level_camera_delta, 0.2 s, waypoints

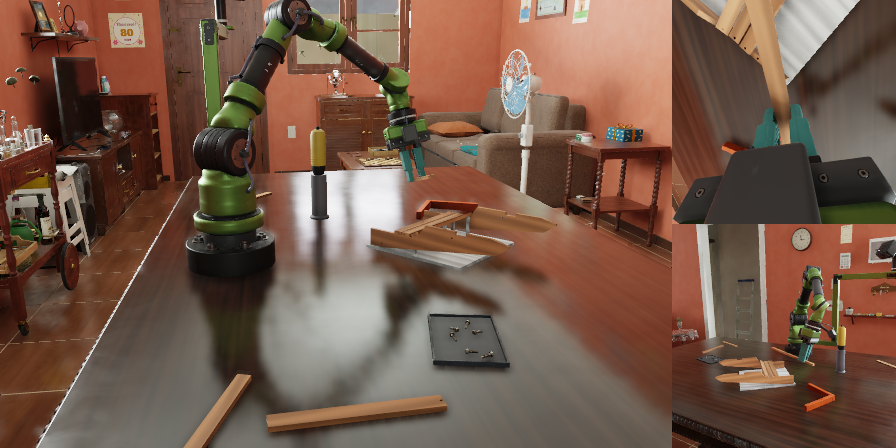R 183 266 1378, 22 95 -21, -97 20 -13, 17. Camera 382, 0 27 96, 100 2 0

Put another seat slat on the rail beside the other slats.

R505499483502517495484
